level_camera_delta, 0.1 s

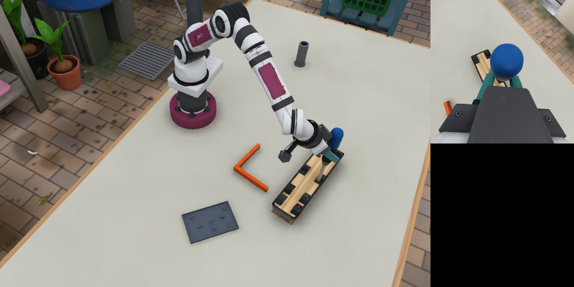R 327 821 634, 60 77 22, 34 1 -94, 29. Camera 1764, 0 78 63, 100 -1 0

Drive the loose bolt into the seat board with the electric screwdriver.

R500500500500500500471
